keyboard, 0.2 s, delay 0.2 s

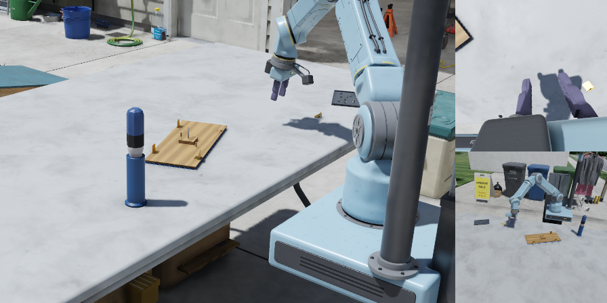R 156 594 1928, -15 98 9, 50 0 87, 40. Base. Camera 680, 1 37 93, 100 -4 0

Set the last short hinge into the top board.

> d38 f1 w11 k2 e2 l2
